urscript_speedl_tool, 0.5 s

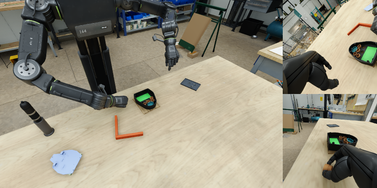R -118 601 561, -5 82 57, 100 -1 10, 8, tips 13 25 104, 13 54 105, 6 37 55, -9 35 50, -18 34 45. L 145 435 667, 0 100 1, -16 -1 99, 18, tips 13 -18 104, 12 -61 105, 5 -37 62, -8 -34 56, -18 -33 50. Base. Camera 617, -1 70 72, 100 1 0

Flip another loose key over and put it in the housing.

speedl(in_tool([0.000, 0.000, 0.000, 0.00, 0.00, 0.00]), a=5) # right
rq_move(216) # right
set_thumb([0.000, -0.017, 0.002]) # right
set_index([-0.001, 0.019, 0.004]) # right
set_middle([0.000, 0.000, 0.000]) # right
set_ring([0.000, 0.000, 0.000]) # right
set_little([0.000, 0.000, 0.000]) # right
speedl(in_tool([0.000, 0.000, 0.000, 0.00, 0.00, 0.00]), a=5) # left
rq_move(199) # left
set_thumb([0.000, 0.000, 0.000]) # left
set_index([0.000, 0.000, 0.000]) # left
set_middle([0.000, 0.000, 0.000]) # left
set_ring([0.000, 0.000, 0.000]) # left
set_little([0.000, 0.000, 0.000]) # left
set_base([0.000, 0.000, 0.000])
